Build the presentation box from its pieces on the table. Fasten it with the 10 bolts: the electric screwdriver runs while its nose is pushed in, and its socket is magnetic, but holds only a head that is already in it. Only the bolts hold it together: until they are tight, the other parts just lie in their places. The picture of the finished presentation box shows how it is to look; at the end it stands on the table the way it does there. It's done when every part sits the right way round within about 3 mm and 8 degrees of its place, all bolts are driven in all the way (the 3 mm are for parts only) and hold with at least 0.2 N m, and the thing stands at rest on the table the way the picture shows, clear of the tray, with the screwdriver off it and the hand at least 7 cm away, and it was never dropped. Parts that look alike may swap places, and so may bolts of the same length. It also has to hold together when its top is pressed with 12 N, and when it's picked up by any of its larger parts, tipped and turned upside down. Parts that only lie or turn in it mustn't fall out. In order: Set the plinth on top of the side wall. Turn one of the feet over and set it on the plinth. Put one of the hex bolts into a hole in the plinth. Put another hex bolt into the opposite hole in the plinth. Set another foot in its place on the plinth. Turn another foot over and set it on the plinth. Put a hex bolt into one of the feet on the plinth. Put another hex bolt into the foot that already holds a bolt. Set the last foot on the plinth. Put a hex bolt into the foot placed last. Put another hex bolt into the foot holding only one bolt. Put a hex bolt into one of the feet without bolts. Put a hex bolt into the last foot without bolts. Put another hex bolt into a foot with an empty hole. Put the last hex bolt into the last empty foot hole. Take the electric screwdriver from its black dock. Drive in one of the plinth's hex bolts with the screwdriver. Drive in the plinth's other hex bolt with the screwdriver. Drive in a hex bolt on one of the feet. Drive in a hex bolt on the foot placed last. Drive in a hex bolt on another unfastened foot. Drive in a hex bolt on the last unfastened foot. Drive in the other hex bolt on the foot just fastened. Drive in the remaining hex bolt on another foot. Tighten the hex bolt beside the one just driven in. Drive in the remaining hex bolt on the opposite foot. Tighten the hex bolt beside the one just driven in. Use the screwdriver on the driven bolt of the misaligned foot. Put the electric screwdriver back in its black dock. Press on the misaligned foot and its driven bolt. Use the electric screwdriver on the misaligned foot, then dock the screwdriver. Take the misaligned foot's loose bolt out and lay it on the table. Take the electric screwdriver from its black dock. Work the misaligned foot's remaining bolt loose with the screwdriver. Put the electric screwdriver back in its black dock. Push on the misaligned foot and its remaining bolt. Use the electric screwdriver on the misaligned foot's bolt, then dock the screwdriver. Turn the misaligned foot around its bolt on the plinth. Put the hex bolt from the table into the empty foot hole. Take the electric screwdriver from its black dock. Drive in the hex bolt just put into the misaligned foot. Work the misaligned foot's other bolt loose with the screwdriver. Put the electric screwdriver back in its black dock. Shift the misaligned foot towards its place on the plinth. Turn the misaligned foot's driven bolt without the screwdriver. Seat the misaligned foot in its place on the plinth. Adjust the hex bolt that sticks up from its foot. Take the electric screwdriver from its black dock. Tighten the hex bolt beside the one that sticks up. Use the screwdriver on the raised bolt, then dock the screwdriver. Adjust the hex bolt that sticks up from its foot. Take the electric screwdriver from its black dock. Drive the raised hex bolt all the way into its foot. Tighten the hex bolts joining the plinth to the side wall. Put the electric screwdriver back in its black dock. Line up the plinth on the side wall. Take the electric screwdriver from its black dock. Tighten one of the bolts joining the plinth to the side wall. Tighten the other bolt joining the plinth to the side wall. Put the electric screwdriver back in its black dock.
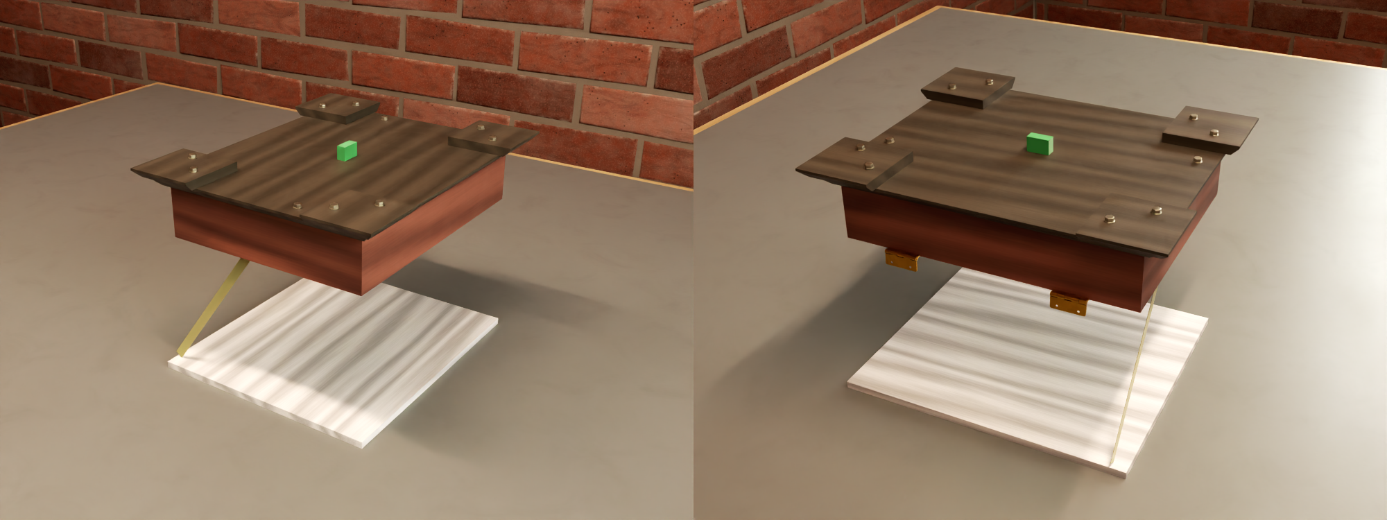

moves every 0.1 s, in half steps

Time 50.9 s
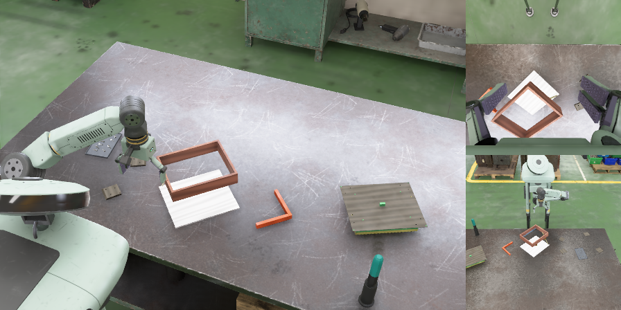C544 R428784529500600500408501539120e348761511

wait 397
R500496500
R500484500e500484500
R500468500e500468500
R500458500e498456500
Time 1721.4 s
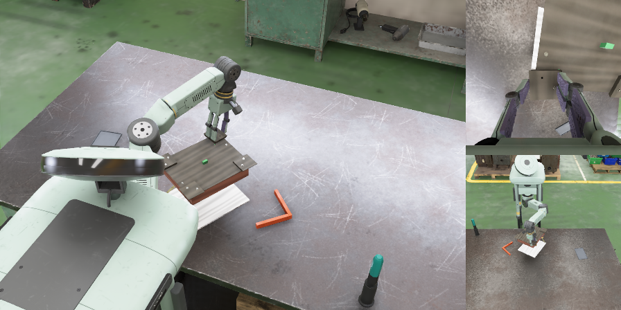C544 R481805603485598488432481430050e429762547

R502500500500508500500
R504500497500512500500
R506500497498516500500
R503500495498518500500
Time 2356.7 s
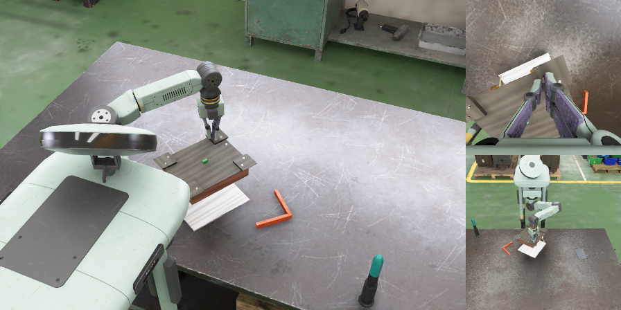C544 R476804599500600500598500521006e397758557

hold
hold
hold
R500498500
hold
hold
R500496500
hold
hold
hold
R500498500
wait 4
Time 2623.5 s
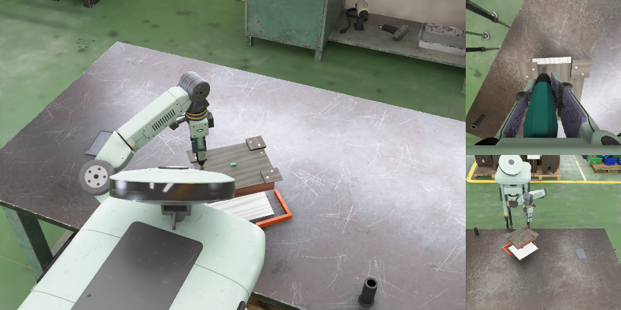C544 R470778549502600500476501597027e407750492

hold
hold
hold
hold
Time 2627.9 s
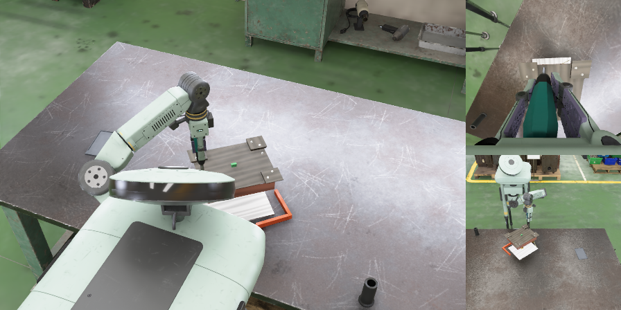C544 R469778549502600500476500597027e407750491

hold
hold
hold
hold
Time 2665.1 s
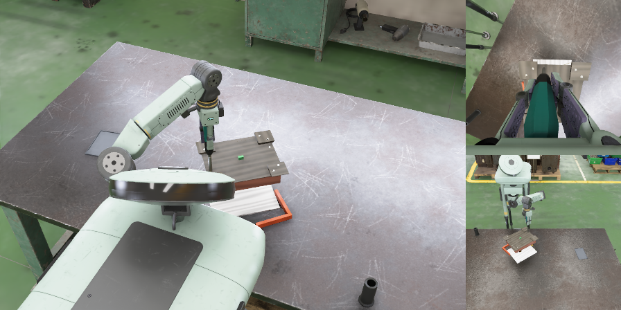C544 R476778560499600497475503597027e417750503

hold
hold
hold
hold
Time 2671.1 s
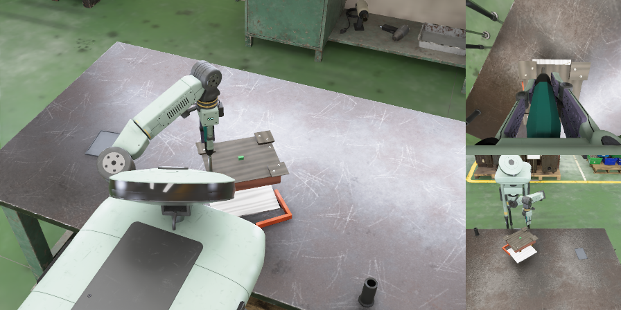C544 R476778560499600497475503597027e417749503

hold
hold
hold
hold
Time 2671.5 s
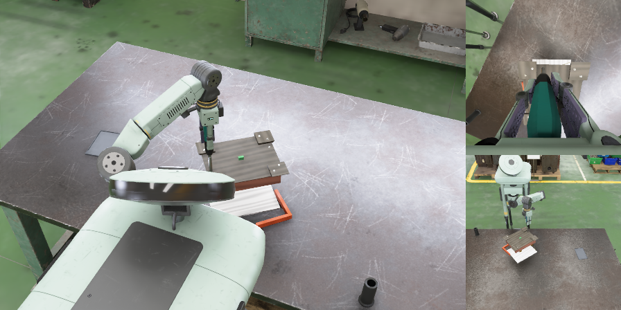C544 R476778560499600497475503597026e417749503

hold
hold
hold
hold
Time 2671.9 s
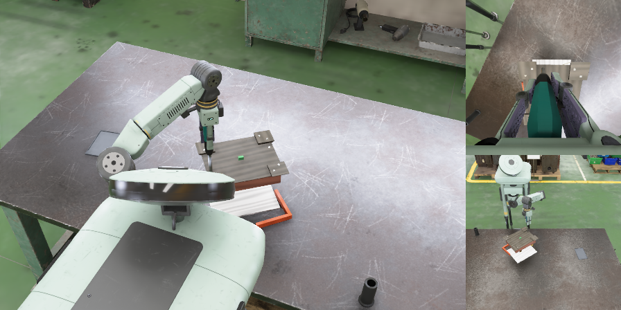C544 R476778560499600497475502597027e417749503

hold
hold
hold
hold
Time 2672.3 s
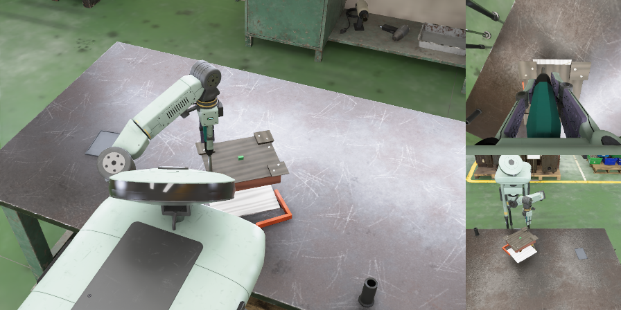C544 R476778560499600496475504597027e417750503

hold
hold
hold
hold
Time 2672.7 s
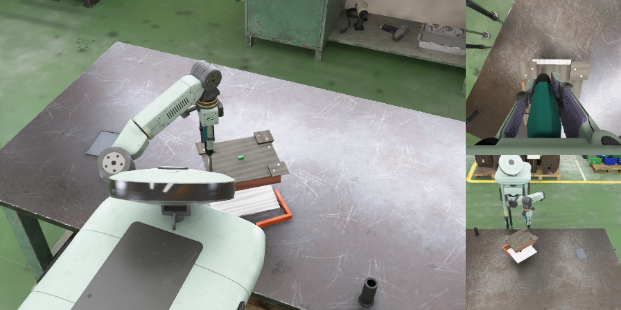C544 R476778560499600497475503597026e417749503

hold
hold
hold
hold
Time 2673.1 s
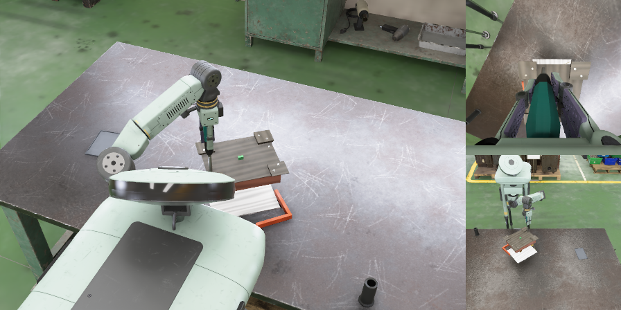C544 R476778560499600497475503597027e417750503

hold
hold
hold
hold
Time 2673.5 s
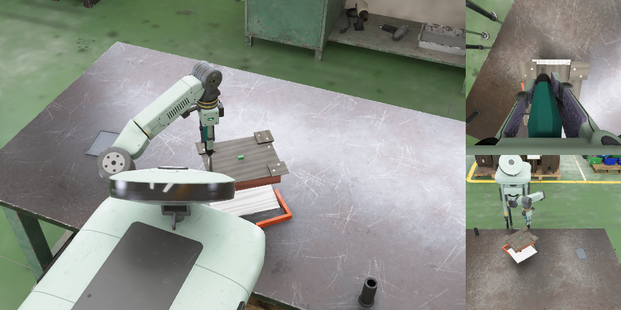C544 R476778560498600498475502597026e417749503

hold
R500502500
hold
hold
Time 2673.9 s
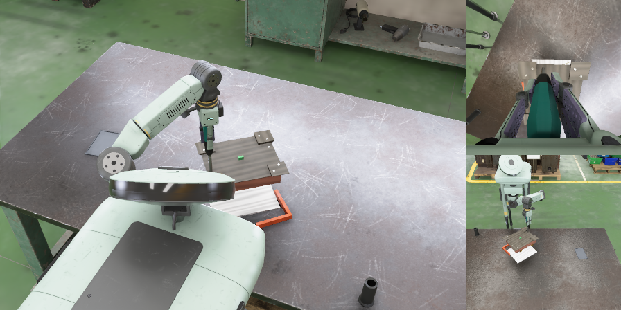C544 R476778560499600497475503597026e417749503

hold
hold
hold
hold
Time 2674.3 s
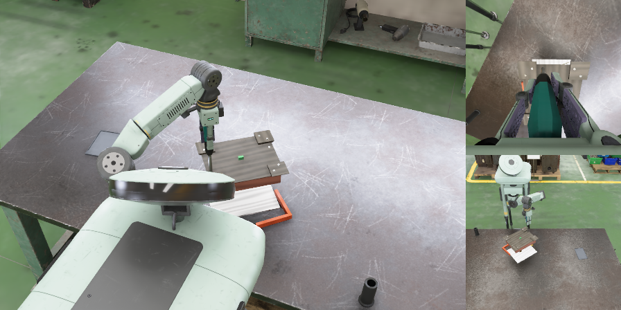C544 R476778560499600497475502597026e417749502

hold
hold
hold
hold
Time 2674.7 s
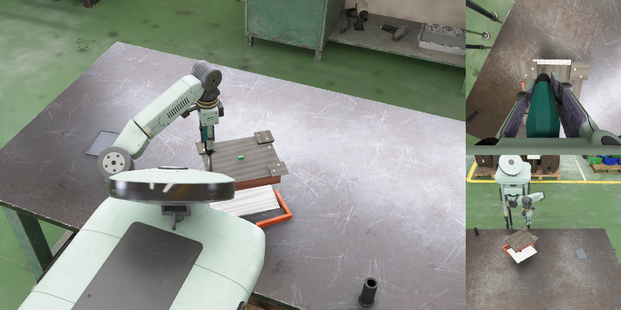C544 R476778560499600497475503597026e417749503

R500504500
R500502500
hold
hold
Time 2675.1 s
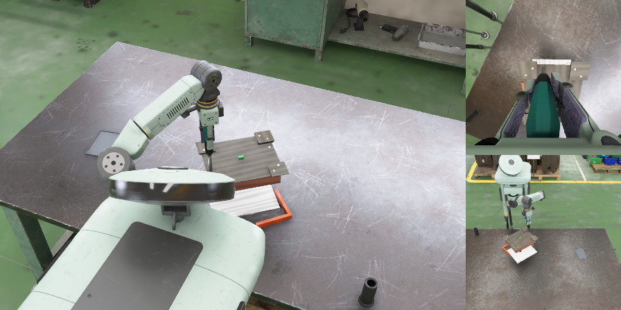C544 R476778560499600497475502597026e417749502

hold
hold
hold
hold
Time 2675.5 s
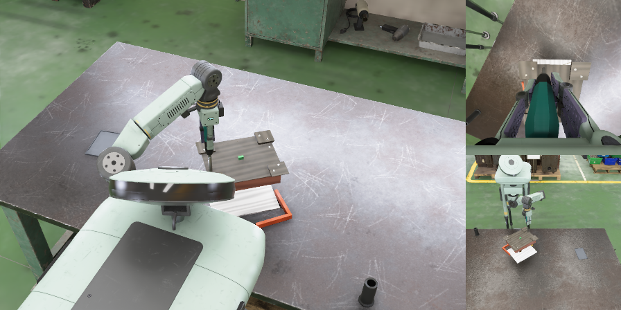C544 R476778560499600497475503597027e417749503

R500498500
R500494500
R500490500
R502482500
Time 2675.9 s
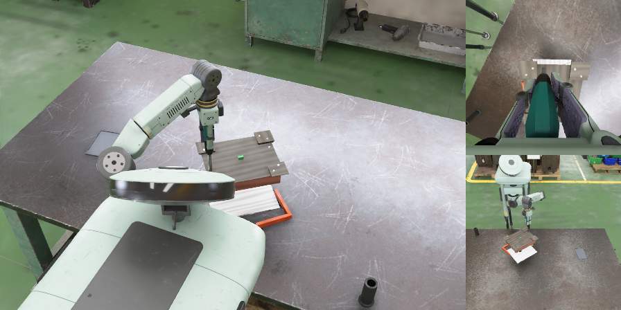C544 R476777561499600497475503597027e417749503

R506478499502500500500
R508482499504500497500
R508486499506500497500
R506490499
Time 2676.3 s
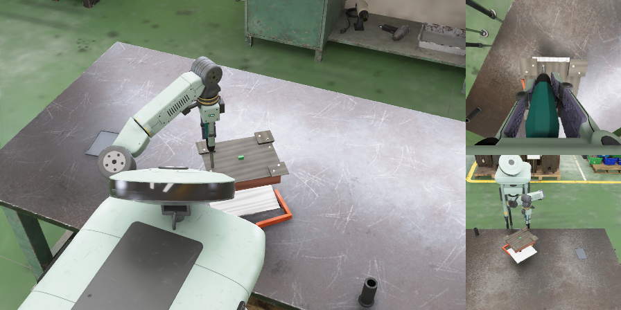C544 R477774560500600499475501597027e418748502

hold
hold
hold
hold
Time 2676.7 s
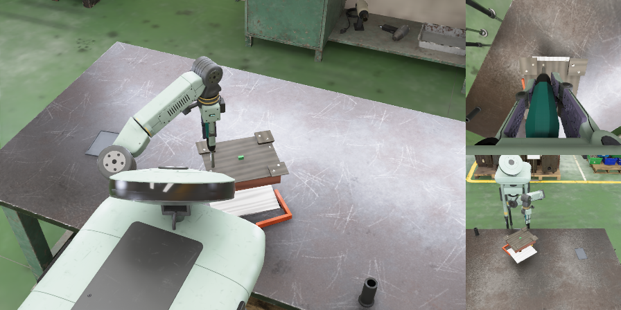C544 R477774560500600500475501597027e418747502

hold
hold
hold
hold
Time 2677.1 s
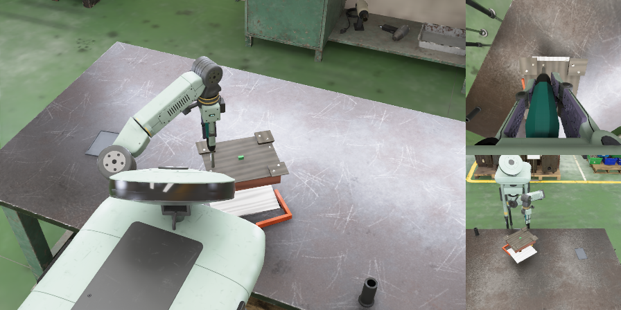C544 R477774560500600500475501597027e418747502

hold
hold
hold
hold
